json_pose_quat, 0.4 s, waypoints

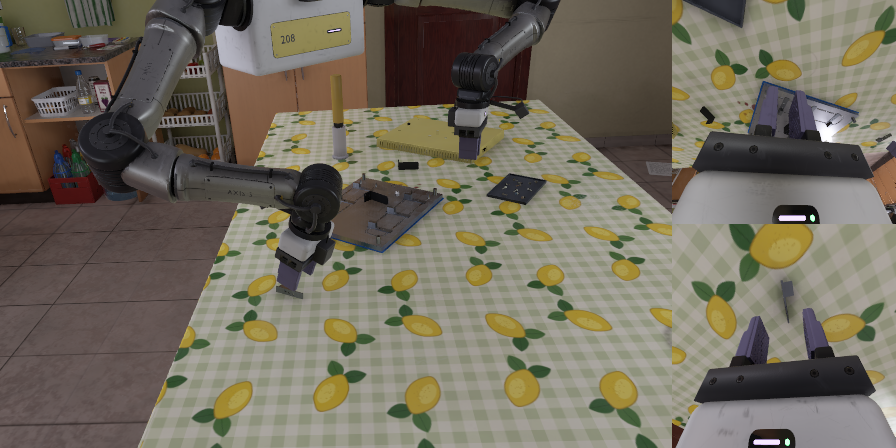R 412 -293 56, -31 -14 -94, -41 91 0, 44. L 373 199 139, 0 -1 -100, 49 -87 1, 18. Base. Camera 1109 -697 571, -72 51 -47, 60 80 -6
{"right": {"position": [0.412, -0.293, 0.056], "rotation": [0.170, 0.207, -0.963, 0.037], "gripper": 0.044}, "left": {"position": [0.373, 0.199, 0.139], "rotation": [0.003, 0.968, 0.252, -0.001], "gripper": 0.018}, "base": [0.000, 0.000, 0.000]}

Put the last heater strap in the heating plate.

{"right": {"position": [0.413, -0.289, 0.049], "rotation": [0.170, 0.203, -0.964, 0.036]}, "left": {"position": [0.390, 0.270, 0.163], "rotation": [0.001, 0.959, 0.285, 0.000]}}
